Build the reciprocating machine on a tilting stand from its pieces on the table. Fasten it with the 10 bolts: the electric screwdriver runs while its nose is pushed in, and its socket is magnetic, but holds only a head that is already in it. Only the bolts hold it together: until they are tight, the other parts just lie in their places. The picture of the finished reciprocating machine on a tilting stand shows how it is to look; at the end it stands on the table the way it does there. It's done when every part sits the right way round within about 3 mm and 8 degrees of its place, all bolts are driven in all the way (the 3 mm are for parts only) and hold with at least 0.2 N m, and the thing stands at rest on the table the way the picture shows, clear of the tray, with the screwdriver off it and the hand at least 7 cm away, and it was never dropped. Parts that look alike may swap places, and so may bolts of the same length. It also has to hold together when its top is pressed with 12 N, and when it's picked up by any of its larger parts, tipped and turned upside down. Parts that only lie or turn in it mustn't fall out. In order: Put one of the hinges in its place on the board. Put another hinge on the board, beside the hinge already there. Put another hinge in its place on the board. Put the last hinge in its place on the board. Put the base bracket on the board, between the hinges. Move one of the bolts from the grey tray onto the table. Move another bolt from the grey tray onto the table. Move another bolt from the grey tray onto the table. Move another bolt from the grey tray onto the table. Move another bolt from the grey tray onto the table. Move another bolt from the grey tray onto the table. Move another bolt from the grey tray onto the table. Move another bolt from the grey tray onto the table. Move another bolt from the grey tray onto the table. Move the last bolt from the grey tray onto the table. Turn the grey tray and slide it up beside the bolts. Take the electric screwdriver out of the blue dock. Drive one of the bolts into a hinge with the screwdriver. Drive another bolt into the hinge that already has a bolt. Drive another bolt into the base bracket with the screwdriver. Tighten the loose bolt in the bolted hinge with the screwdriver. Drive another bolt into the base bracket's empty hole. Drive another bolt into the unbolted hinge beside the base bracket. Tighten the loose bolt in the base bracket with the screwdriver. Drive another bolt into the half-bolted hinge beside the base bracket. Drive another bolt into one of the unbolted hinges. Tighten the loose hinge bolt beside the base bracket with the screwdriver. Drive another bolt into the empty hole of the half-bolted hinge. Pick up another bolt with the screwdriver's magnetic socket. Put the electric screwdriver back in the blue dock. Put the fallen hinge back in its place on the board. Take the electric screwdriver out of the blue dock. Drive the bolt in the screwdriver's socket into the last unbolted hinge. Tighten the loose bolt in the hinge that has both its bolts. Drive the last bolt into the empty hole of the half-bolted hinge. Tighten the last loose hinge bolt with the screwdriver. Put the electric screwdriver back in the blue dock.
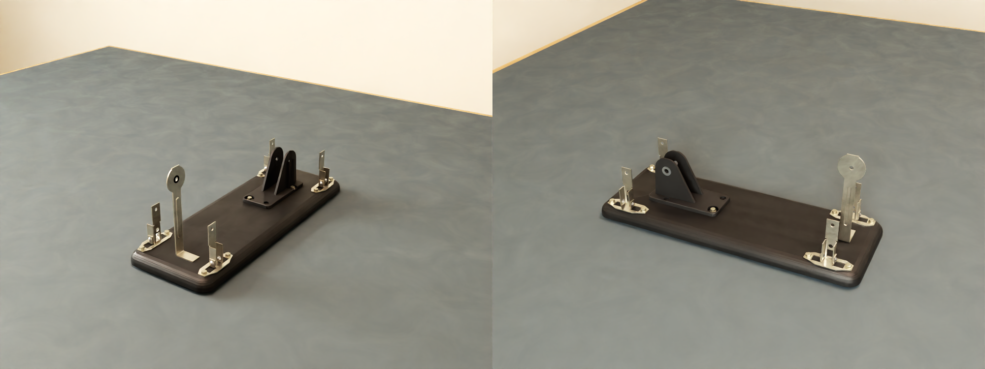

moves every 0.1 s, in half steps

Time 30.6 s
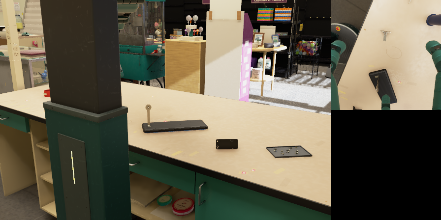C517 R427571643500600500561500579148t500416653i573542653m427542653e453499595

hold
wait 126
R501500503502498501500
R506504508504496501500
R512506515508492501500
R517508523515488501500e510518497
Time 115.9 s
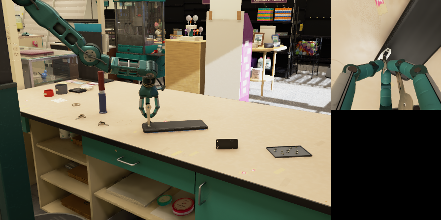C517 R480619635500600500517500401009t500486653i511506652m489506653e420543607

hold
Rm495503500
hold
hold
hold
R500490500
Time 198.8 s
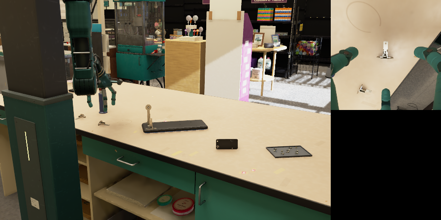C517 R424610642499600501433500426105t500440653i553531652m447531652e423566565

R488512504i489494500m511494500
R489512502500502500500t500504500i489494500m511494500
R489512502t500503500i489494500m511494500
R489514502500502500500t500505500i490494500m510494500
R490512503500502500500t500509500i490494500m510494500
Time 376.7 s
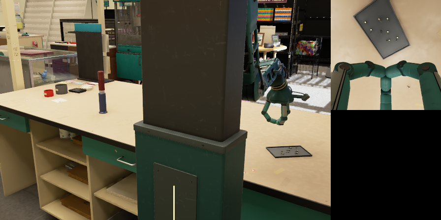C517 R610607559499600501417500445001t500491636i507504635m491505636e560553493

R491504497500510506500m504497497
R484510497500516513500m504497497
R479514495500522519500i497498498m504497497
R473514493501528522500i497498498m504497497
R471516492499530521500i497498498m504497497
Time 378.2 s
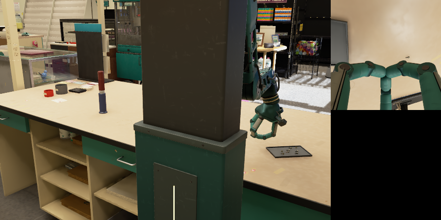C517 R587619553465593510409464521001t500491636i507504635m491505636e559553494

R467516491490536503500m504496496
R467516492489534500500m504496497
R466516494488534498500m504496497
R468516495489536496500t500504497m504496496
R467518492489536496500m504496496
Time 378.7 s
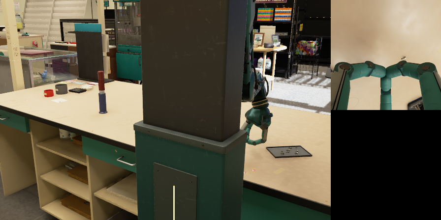C517 R578623551469594512421468553001t500491636i507504635m492505636e555553495

R467518492487534493500m504496496
R466516494488532492500m504496496
R468516495487532489500m504496496
R468518495488532487500m504496496
R466516494488532485500m504496496
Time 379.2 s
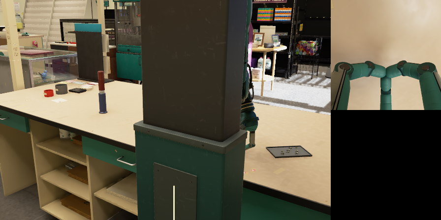C517 R569629549483598508442483579001t500492636i507504635m492505636e551553497

R466516494486530485500m504496496
R468516495487530483500i497498499m504496496
R472514494489526483500m504496496
R477514494492520487500m504496496
R484518497494514492500m504496496
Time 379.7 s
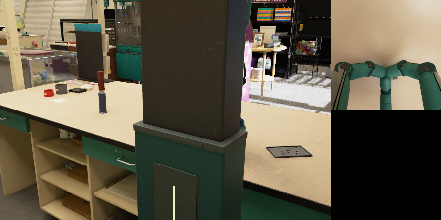C517 R562633547499600501461499592001t500492636i507504636m492505636e547551502

R492524497m504496496
R497522501i498498498m504496496
R500512500i498498498m504496496
Ri498498499m504496497
Rt500503498i498498499m504496497
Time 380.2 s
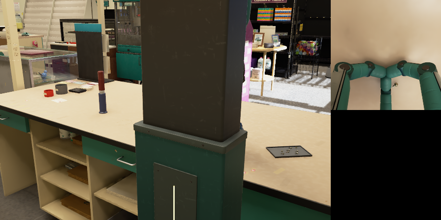C517 R561636547500600500462500593001t500492635i507504635m492505635e547550505

Ri497498499m504496497
Ri498498499m504496497
Ri498498499m504496497
Ri498498499m504496496
Ri498498499m504496496
Ri498497499m504496496
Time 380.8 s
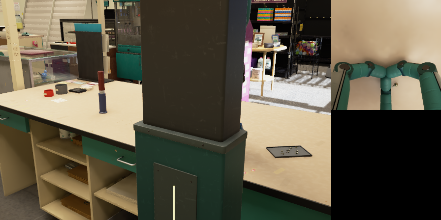C517 R561636547500600500462500593001t500492635i507504635m492505635e547550505

Ri498497499m504496497
Ri498497499m504496497
Ri498497499m504496497
Ri498497500m504496497
Ri498497500m504496497
Ri498497500m504496497
Ri498497499m504496497
Ri498497499m504496497
Ri498497499m504496497
Ri498497499m504496497
Ri498497499m504496497
Ri498497499m504496497
Ri498497499m504496497
Ri498497499m504496496
Ri498497499m504496496
Ri498497499m504496497
Ri498497499m504496497
Ri498497499m504496497
Ri498497499m504496497
Ri498497499m504496496
R500504500500500500500i498498499m503496497
Rt500501500i499499500m501498499
Rt500499500i501500500m499500500
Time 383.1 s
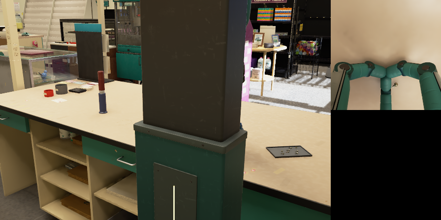C517 R561636547500600500462500593001t500492635i507504635m492505635e547550505

hold
Rt500498500i502501500m498501500
Rt500497500i502501500m498501500
Rt500496500i504502500m497502500
Rt500496501i504502501m496502501
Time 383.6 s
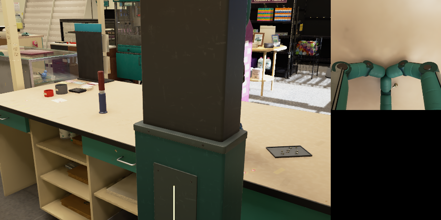C517 R561636547500600500462500593006t500489634i509505634m490506634e547550505

Rt500496501
R504484499500498500500m497502501
R510464501500494500500t500496501i504502501m496502501
R529462502500482500500i503502501m498501501
R550476503500470500500t500499501
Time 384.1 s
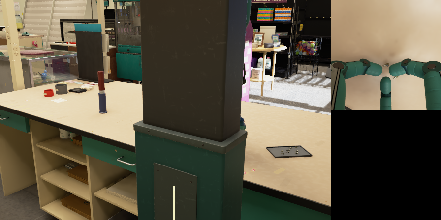C517 R563631548500600500459500591015t500484635i513507636m486508635e547551502

R563484503500464500500
R566486504500462500500
R569488503499462497500
R566488504501462498500
R564486506501462498500
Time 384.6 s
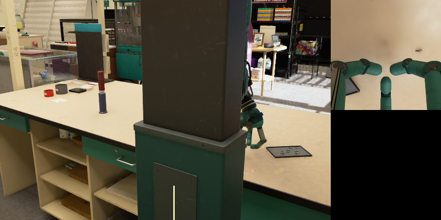C517 R582627549499600500429500570017t500484636i514508636m485509636e552551500

R563488503501462498500
R564488506501462498500
R566488504500462500500
R566486504500462500500
R566486504501462498500
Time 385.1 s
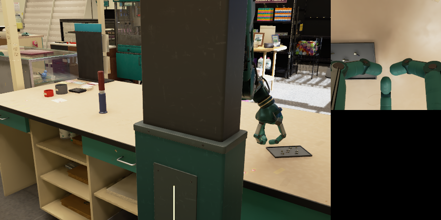C517 R599623550499600500409499540017t500484636i514508636m485509636e557551499

R566486504501462498500
R566486504501462498500
R563488503501462498500
R558490504501464498500
R544500503500474500500
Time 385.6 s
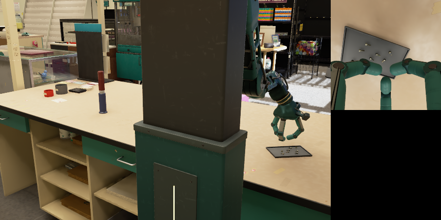C517 R617620551500600500400500506017t500484636i514508636m485509636e564550498

R527510501502484501500
R513510500
R504506499501498498500
R500500500
hold
